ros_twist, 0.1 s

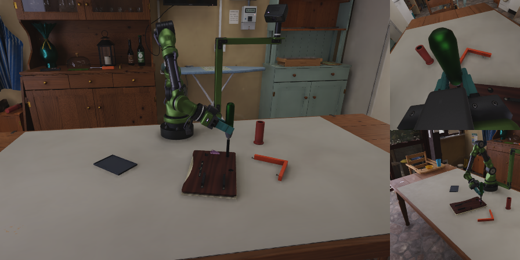R 324 178 141, 2 87 -50, 100 -2 0, 33. Camera 1257 -93 507, -92 14 -36, 15 99 0

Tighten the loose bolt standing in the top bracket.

twist: {linear: {x: 0.002, y: -0.004, z: 0.008}, angular: {x: 0.00, y: 0.00, z: 0.00}}
gripper: {position: 0.000}
